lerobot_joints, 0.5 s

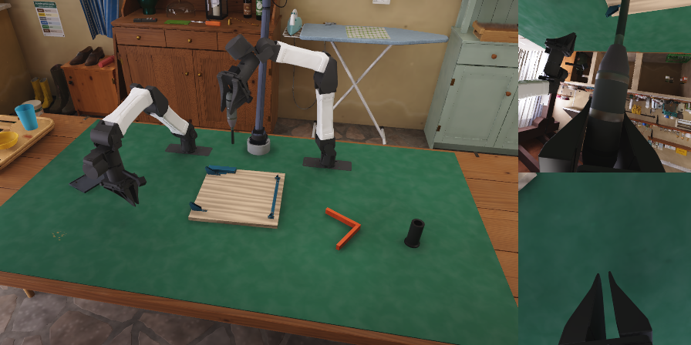R joints -11 41 62 76 83 97, 518 -325 72, 4 11 -99, 95 -30 0, 12. L joints 69 6 68 55 127 26, 290 -53 326, 79 -36 -50, 42 91 0, 35. Camera 1441 267 916, -80 -15 -58, -18 98 0
{"right_j1.pos": -11.1, "right_j2.pos": 41.0, "right_j3.pos": 61.6, "right_j4.pos": 76.4, "right_j5.pos": 83.1, "right_j6.pos": 96.7, "right_grip.pos": 17, "left_j1.pos": 68.9, "left_j2.pos": 5.7, "left_j3.pos": 67.7, "left_j4.pos": 55.2, "left_j5.pos": 127.2, "left_j6.pos": 25.6, "left_grip.pos": 46}

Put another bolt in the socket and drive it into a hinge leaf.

{"right_j1.pos": -23.7, "right_j2.pos": 42.8, "right_j3.pos": 58.2, "right_j4.pos": 78.3, "right_j5.pos": 85.2, "right_j6.pos": 96.5, "right_grip.pos": 17, "left_j1.pos": 68.9, "left_j2.pos": 5.7, "left_j3.pos": 67.7, "left_j4.pos": 55.2, "left_j5.pos": 127.2, "left_j6.pos": 25.6, "left_grip.pos": 33}
